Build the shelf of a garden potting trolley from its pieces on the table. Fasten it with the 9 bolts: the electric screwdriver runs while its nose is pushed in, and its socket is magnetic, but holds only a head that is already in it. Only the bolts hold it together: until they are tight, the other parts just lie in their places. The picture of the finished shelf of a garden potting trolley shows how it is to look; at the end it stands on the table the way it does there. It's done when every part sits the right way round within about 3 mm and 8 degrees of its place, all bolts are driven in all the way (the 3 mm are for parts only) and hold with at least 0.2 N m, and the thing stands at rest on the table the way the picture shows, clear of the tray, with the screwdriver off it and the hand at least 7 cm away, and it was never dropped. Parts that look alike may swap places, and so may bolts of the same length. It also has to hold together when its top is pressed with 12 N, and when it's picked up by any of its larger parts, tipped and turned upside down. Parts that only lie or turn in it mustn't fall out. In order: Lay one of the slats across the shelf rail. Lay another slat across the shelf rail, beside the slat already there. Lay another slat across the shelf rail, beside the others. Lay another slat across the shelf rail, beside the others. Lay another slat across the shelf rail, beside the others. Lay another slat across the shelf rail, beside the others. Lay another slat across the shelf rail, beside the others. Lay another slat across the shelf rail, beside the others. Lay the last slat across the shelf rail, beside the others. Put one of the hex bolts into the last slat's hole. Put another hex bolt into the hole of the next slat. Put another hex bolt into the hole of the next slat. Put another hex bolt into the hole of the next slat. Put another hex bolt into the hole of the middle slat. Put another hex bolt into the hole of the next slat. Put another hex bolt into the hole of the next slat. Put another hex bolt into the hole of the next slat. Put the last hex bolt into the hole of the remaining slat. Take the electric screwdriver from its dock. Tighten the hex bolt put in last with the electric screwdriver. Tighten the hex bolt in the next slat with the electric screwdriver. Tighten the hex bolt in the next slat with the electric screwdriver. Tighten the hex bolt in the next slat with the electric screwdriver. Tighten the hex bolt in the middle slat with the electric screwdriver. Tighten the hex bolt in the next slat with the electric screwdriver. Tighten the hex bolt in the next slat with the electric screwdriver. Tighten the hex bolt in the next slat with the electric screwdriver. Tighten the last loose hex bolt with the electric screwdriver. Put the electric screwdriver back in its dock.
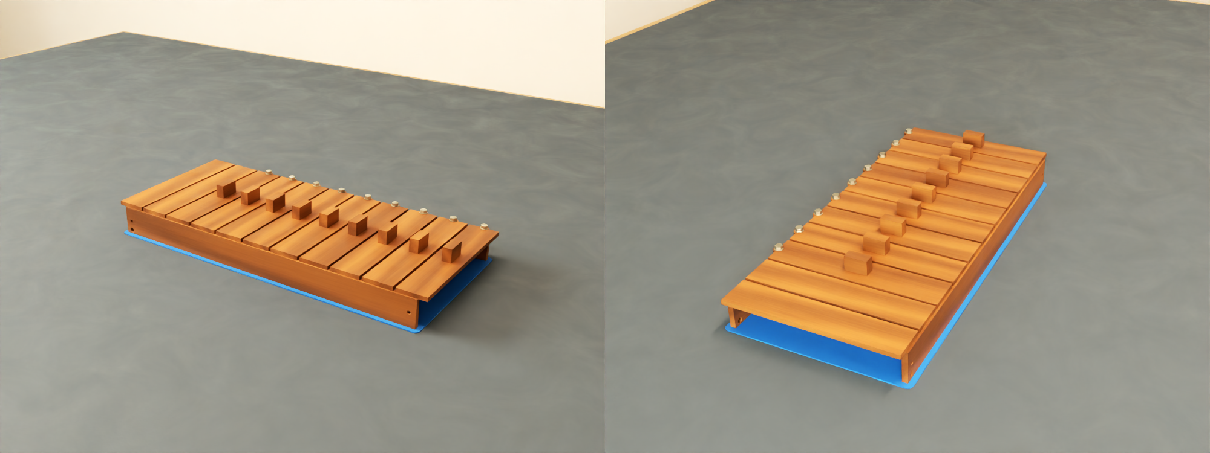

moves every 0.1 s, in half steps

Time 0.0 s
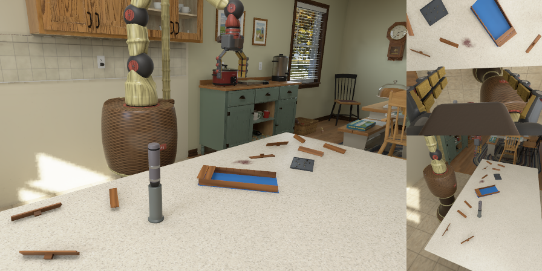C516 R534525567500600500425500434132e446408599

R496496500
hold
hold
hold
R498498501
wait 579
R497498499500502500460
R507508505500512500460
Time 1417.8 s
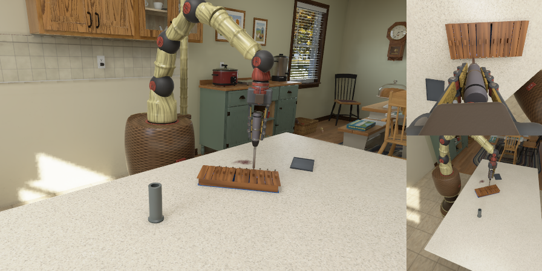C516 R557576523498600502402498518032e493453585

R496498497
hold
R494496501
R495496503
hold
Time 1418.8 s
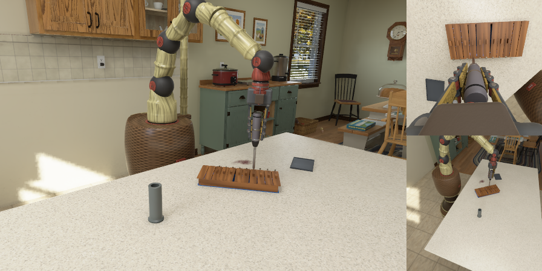C516 R557576523499600502402498518032e493453585

hold
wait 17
R496498502
R496502502
R496504502
hold
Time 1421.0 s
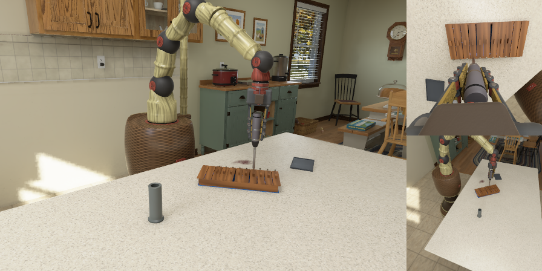C516 R557576523499600501402498518032e493453585

R496504502
R496504502
R496506502
hold
hold
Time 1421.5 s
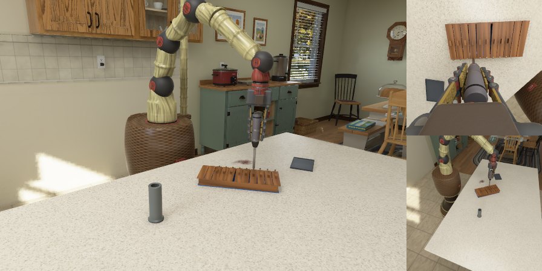C516 R557577523499600501402498518032e493454584

hold
hold
R496506502
hold
hold
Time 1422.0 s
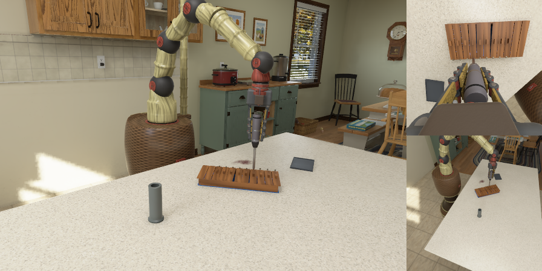C516 R557577523499600501402498518032e493454584

hold
R496504502502500499500
hold
hold
hold
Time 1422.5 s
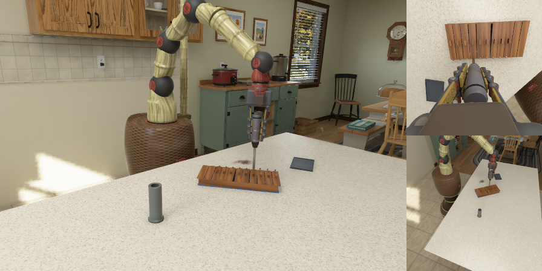C516 R557577523499600501402498518032e493454584

hold
hold
hold
hold
R496504502
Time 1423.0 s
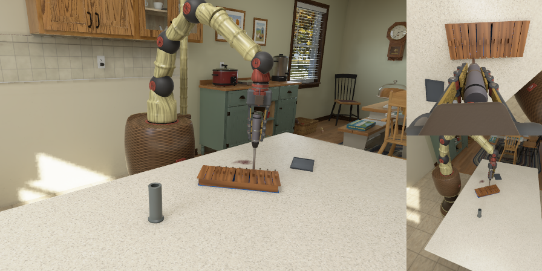C516 R557577523499600501402498518032e493454584

hold
R494506501
hold
hold
hold
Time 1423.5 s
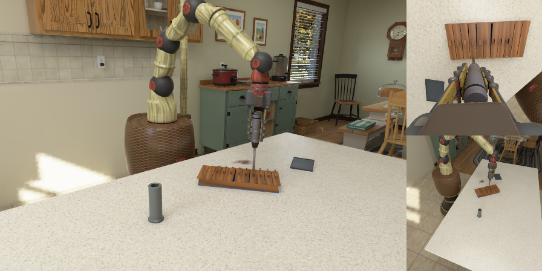C516 R557577523499600502402499518032e493454584

hold
hold
R496506502
hold
hold
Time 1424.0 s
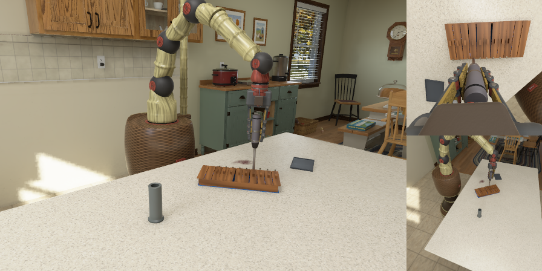C516 R557578523499600502402499518032e493454584

hold
hold
hold
hold
R496506500
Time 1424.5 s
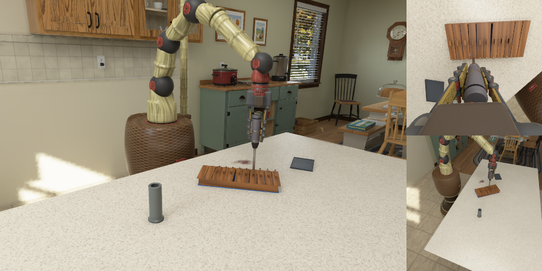C516 R557578523499600501402499518032e493454584

hold
hold
R496504502
hold
hold
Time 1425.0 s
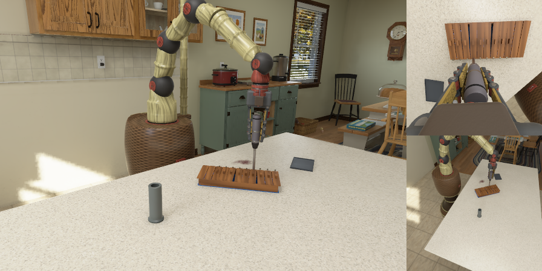C516 R557578523499600502402499517032e494454584

hold
hold
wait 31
R496502502
R500496500502500504500
R510492497503500510500
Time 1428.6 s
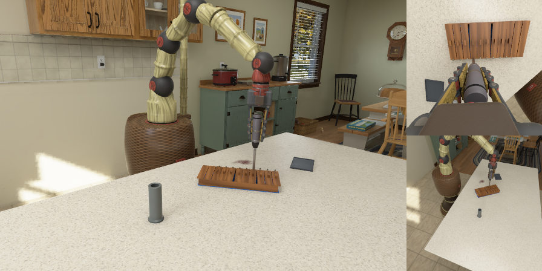C516 R558577523497600502402497518032e494454584

R527498495507500521500
R539502492506500533500
R546504493507500537500
R545508494506500536500
R542510493506500533500
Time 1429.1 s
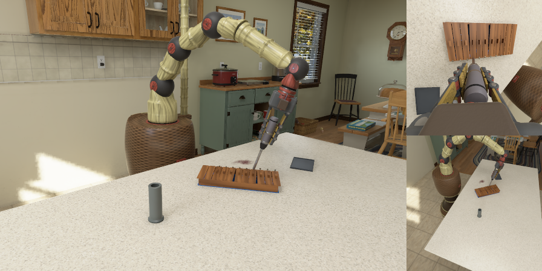C516 R569579521467594508408466516032e513470576

R533510494506500528500
R517504498
hold
R494496501500500496500
R496496500
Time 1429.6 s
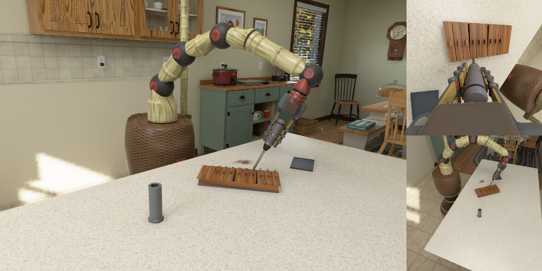C516 R573580520458590509411457515032e522480572

hold
hold
hold
hold
hold
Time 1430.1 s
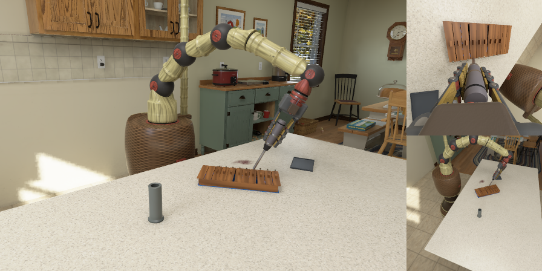C516 R573580520457590510411456515032e523481572

hold
hold
hold
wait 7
R498494501
R498492501
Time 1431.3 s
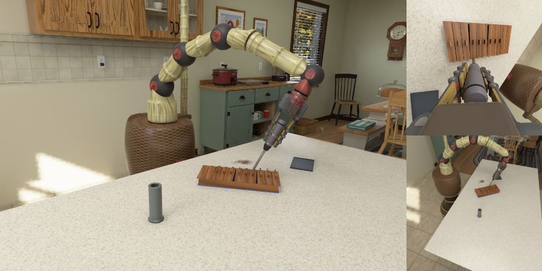C516 R573580520457590510412456515032e523481572

R498486501
R495480503499500494500
R486474503498500483500
R478472505494500472500
R471474505494500464500
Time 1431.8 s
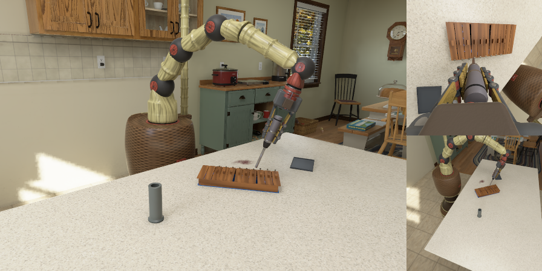C516 R571576521470595507406469516032e516472575

R469476505493500463500
R469482505494500464500
R473484505494502467500
R478492505496502475500
R485496501498500483500
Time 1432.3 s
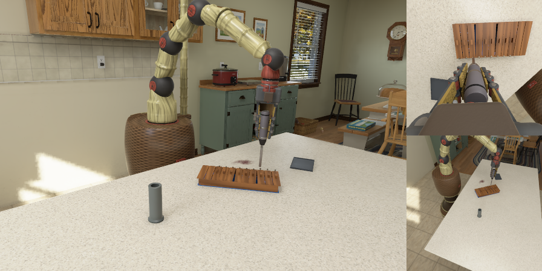C516 R565574522496600503402496518032e498456583

R491500500
hold
hold
hold
hold
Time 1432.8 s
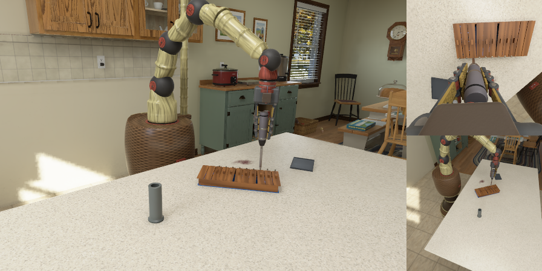C516 R564574522499600503401498517032e496455583

hold
hold
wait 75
R496496502
R496498502
R496500500
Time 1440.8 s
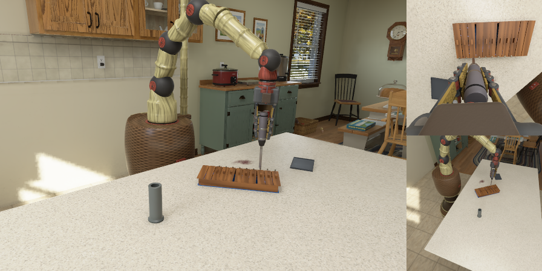C516 R564575522499600503401498517032e496455583

hold
R496498500
hold
R498498501
R498498501
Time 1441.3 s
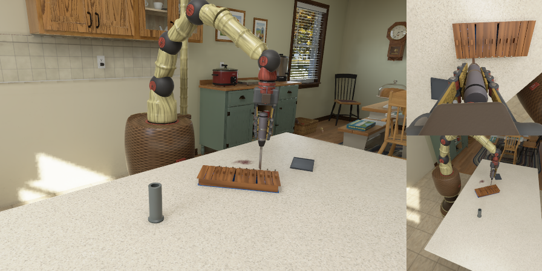C516 R563575522499600502401499517032e496455583

R497498499
R496496497
hold
R495496496
R496496497
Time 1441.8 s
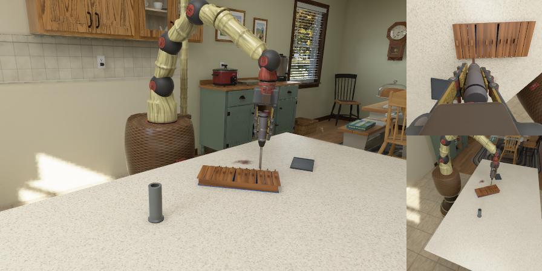C516 R563575521499600503401498517032e497456582

R496496497
R496496497
hold
R498496501
hold
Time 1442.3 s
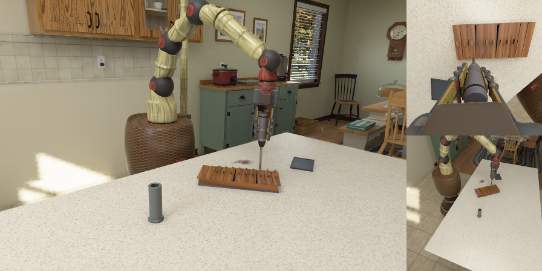C516 R563575521499600503402498517032e497456582

R500496504
R500496504
R500496504
R499496503
hold
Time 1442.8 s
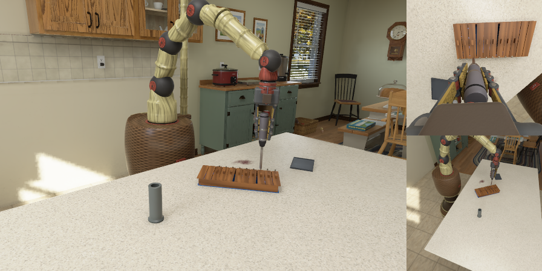C516 R564575522499600502401498517032e497456583

hold
R497496499
hold
R496496497
R495496498
R494496501
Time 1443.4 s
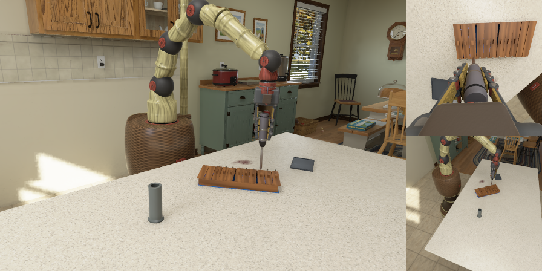C516 R564575521499600503401499517032e497456582

hold
R496496502
R499496498
R499496498
R498496501
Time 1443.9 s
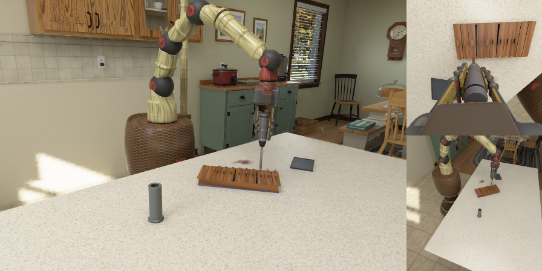C516 R564575521499600503401498517032e497456582

hold
hold
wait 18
R498500501
R496502500
hold
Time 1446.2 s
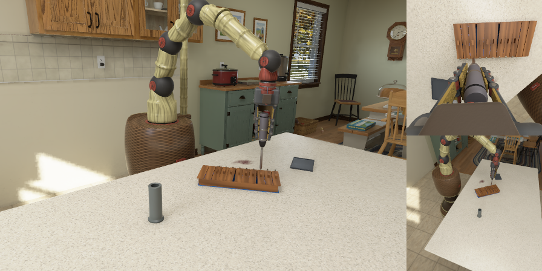C516 R564575521499600503401499517032e497456582

R496502500
R496504502
hold
hold
hold
hold
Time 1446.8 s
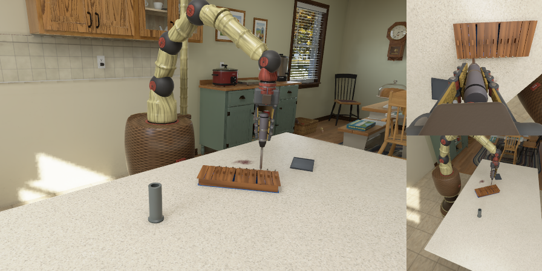C516 R564576522499600503401499517032e497456582

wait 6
R496500500
R498498501
R497498499
R495498498
hold
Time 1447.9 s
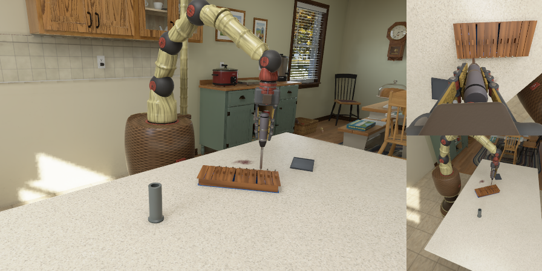C516 R564575521499600503401499517032e497456582

R493496499
R494496501
R495496503
R496496502
R497496499
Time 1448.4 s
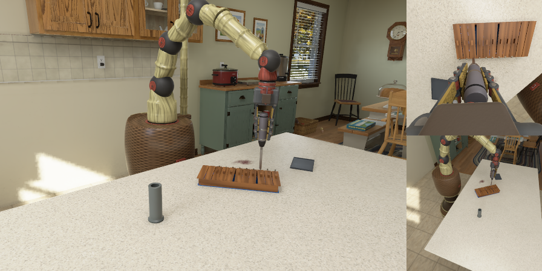C516 R564575521499600502401499517032e497456583

R499496498
R498496501
hold
hold
hold
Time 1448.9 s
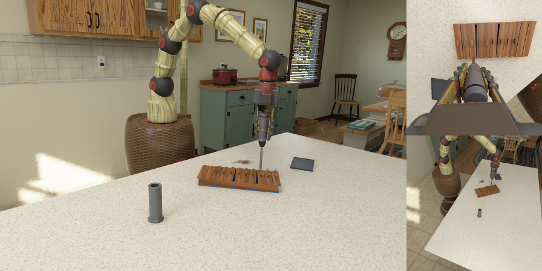C516 R564575521499600502401499517032e497456583

hold
hold
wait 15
R498492501
R498490501
R498486501
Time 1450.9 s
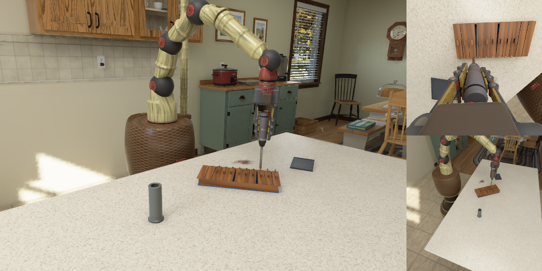C516 R564575522499600503401498517032e497456583

R496486500
R491488500
R488492499
R489494497
R492494498
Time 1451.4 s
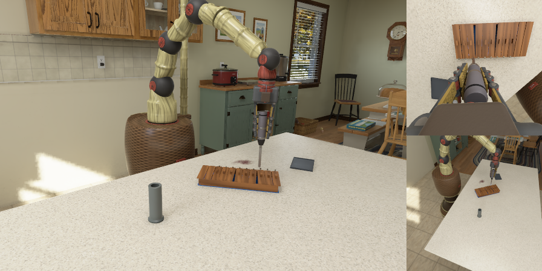C516 R563574521499600503401498517032e496455583

R493494499
hold
R496494500
R496494500
hold
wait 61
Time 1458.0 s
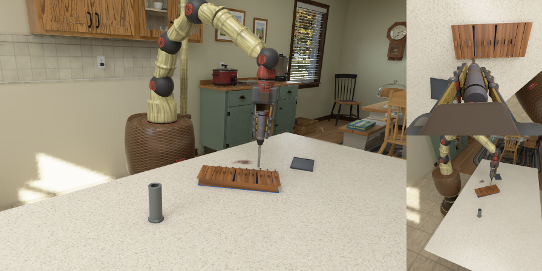C516 R562574521499600503401498517032e495455583

R501492506
R510490515
R514490517
R509496513
R501500506
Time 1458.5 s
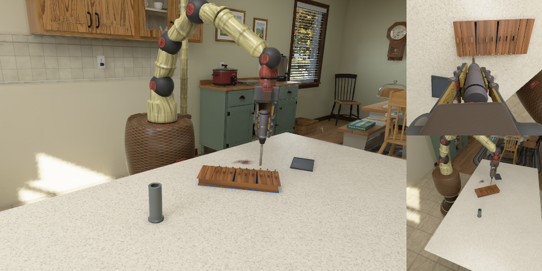C516 R564573524499600502401498517032e496454584

R499500503
R499498503
hold
hold
R496496502
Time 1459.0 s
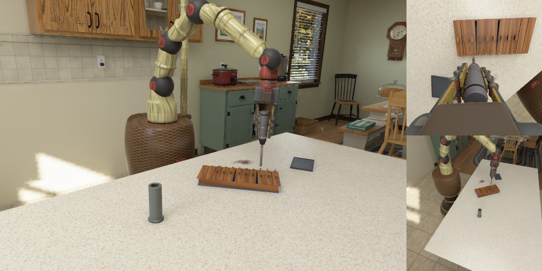C516 R565574525499600503401498517032e496455584

hold
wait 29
R498496501
R498500501
R497502499
hold
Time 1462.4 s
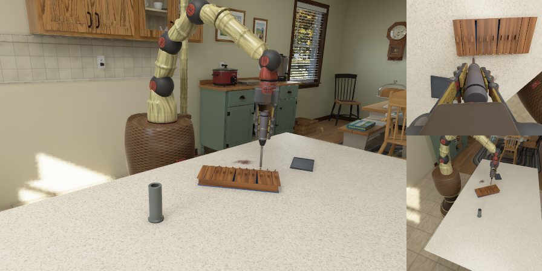C516 R565575525499600503401498517032e497455584

R496498497
R496496497
R495496496
hold
R495494496
